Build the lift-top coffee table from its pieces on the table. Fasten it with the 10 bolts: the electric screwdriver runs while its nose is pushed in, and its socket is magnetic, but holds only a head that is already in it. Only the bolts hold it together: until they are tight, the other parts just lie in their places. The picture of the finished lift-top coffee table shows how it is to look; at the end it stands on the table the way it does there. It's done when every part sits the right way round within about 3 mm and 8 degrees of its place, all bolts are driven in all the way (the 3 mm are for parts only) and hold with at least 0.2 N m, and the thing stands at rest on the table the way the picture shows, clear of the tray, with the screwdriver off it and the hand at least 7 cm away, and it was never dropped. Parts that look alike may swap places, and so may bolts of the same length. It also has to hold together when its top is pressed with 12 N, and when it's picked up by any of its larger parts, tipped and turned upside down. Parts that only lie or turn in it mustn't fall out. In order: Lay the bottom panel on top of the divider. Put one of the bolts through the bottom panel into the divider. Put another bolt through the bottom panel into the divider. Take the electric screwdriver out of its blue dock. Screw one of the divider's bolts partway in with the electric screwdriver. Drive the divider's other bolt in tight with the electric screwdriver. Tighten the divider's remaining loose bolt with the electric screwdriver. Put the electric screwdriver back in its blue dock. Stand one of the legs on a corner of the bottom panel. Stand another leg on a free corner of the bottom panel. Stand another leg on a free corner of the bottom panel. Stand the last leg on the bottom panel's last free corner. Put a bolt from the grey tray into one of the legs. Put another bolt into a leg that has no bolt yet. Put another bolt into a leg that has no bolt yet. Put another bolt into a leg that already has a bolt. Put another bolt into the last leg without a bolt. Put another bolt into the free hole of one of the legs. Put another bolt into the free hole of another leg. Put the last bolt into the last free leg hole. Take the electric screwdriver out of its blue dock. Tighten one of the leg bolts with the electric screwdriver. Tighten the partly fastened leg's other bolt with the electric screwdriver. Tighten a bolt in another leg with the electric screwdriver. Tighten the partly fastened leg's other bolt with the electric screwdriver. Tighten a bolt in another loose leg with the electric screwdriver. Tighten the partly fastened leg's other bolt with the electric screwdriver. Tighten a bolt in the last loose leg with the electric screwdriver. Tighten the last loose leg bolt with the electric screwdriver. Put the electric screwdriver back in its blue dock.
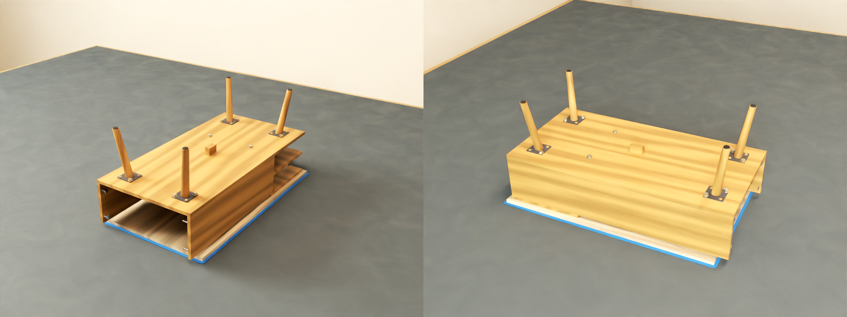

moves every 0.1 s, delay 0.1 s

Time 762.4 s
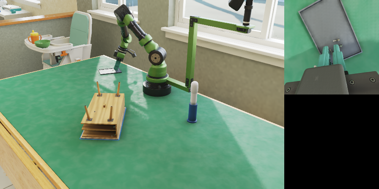C525 R455677725466594499498500600011e472572667

R500504500
Re493506497
R500501501
R499501500e493506496
R500501500
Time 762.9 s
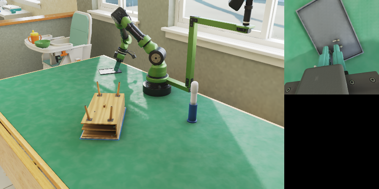C525 R455678725465594499499500600011e468575665

R500502500e494506497
hold
hold
R500500500
hold
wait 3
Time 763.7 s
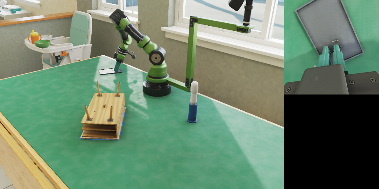C525 R455679725466594499498500600011e467577665

hold
R500500500500500500489
hold
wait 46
Re503497502
Re510492506
